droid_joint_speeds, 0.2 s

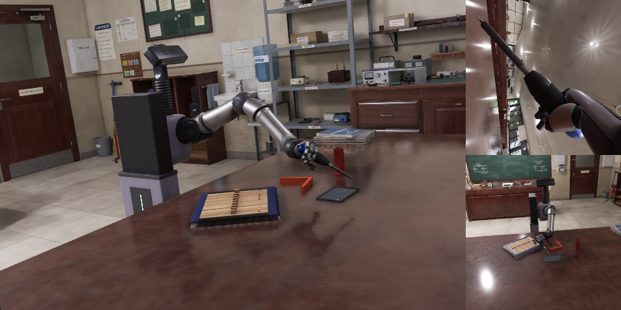R joints -2 119 80 69 53 53 -66, -125 -800 150, -84 -36 -40, -3 -71 71, 0, tips 12 50 97, 17 40 99, 4 30 99, -9 38 95. Torso joints 602. Base. Camera -1496 -1586 526, 76 61 -20, 60 -79 -11

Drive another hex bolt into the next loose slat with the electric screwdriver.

[-0.24, 0.11, -0.29, 0.16, -0.68, -0.18, 0.39, 1.00, 0.000, 0.000, 0.000, 0.000, 0.000, 0.000, 0.000, 0.000, 0.000, 0.000, 0.000, 0.000, 0.002, 0.000, 0.000, 0.00]
